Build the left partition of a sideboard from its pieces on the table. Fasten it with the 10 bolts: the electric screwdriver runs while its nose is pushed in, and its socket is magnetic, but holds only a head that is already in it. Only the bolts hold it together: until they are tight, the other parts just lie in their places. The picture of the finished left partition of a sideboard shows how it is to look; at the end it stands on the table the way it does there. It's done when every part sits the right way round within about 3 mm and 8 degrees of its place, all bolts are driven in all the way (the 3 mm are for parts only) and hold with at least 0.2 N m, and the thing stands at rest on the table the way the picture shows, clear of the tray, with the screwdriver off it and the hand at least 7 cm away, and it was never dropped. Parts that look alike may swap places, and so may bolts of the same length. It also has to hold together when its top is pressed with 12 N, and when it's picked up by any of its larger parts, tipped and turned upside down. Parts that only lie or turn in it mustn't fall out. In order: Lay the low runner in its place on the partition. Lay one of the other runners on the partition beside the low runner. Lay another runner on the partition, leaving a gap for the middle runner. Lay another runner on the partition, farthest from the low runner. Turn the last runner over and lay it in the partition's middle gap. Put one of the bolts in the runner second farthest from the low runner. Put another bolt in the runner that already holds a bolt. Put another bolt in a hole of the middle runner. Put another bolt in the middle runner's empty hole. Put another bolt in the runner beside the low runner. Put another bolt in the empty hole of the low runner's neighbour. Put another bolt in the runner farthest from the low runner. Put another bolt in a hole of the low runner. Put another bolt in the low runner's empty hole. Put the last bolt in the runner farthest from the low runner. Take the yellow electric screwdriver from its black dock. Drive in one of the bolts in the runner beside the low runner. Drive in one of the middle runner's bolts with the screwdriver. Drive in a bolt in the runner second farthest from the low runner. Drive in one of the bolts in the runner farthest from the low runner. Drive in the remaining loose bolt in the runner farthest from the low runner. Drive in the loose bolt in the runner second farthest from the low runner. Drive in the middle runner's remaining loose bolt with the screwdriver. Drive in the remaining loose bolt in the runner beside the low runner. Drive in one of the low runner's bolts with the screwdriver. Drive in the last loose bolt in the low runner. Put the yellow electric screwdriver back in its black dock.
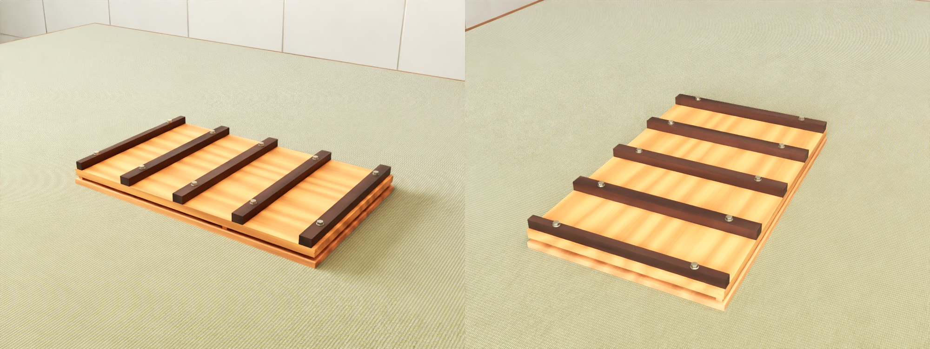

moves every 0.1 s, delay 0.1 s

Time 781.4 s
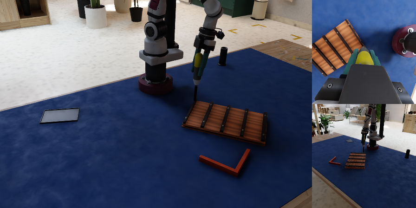C531 R543618507481598489450500586033

hold
hold
hold
hold
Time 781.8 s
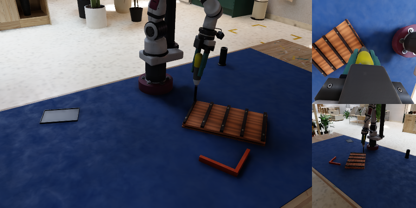C531 R543618507482598489450500586033

R499503500
hold
R500503500
hold
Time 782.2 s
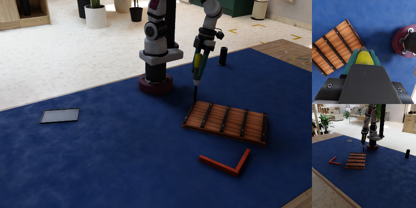C531 R543618507482598489450500586033

R499503500
R499503500
hold
hold
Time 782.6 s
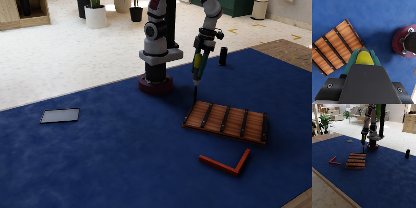C531 R543619507482598489450500586033

hold
R499503500
hold
R500503500
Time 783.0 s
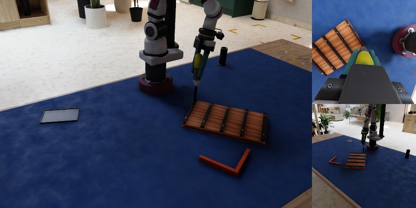C531 R543619507482598489450500586033

hold
R499503500
R499503500
hold
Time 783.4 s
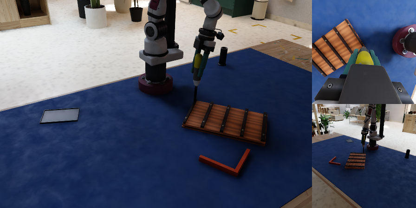C531 R543619507482598489450500586033

hold
hold
R499503500
hold
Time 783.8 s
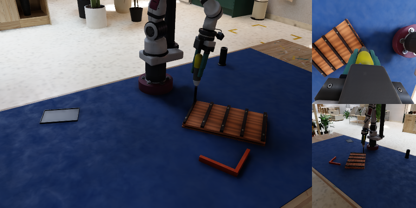C531 R543619507482598489450500586033

hold
hold
R500503500
hold
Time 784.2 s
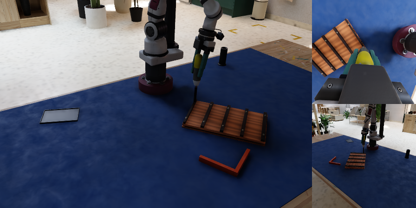C531 R543619507482598490449500586033

hold
hold
hold
hold
